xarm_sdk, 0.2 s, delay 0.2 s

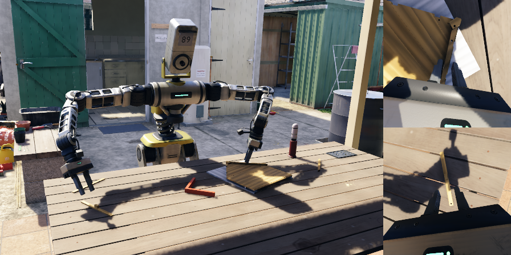R 429 -545 63, 49 26 -83, 47 -89 0, 34. L 332 277 48, -13 -23 -96, -86 51 0, 23. Base. Camera 1764 -756 666, -87 43 -25, 44 90 3
right.set_servo_cartesian([428.8, -544.5, 63.0, 180.0, -33.8, 27.8])
right.set_gripper_position(266)
left.set_servo_cartesian([331.8, 276.8, 48.1, -179.9, -15.2, -120.6])
left.set_gripper_position(179)
base.move(0.0, 0.0, 0.0)

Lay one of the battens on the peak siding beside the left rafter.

right.set_servo_cartesian([466.8, -524.2, 38.5, 180.1, -17.9, 27.3])
right.set_gripper_position(227)
left.set_servo_cartesian([326.5, 273.5, 116.0, -180.2, -14.1, -116.3])
left.set_gripper_position(248)
base.move(-0.2, 0.0, 0.0)
